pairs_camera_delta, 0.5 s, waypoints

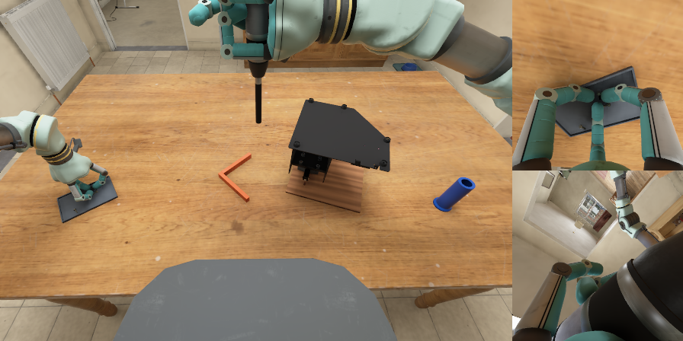R -75 -182 286, -100 2 0, 2 86 -51, 2, tips 0 0 136, -5 -3 83, 13 -16 80. L -497 61 730, 0 64 77, 74 -52 42, 13, tips 0 15 132, 13 -7 133, -12 -7 133. Base. Camera 606, 0 -63 -77

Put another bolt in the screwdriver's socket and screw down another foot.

R: position x=+0 y=+0 z=+0 rotation rx=+0.1 ry=+0.3 rz=-0.2 grip=+2 thumb thumb_x=+0 thumb_y=+0 thumb_z=+0 index index_x=+14 index_y=+21 index_z=-60 middle middle_x=-34 middle_y=+18 middle_z=-59 | L: position x=+1 y=+2 z=+3 grip=-13 thumb thumb_x=+0 thumb_y=-6 thumb_z=-2 index index_x=-7 index_y=+4 index_z=-4 middle middle_x=+7 middle_y=+4 middle_z=-4 | base forward=+0 left=+0 turn_left=+0.0
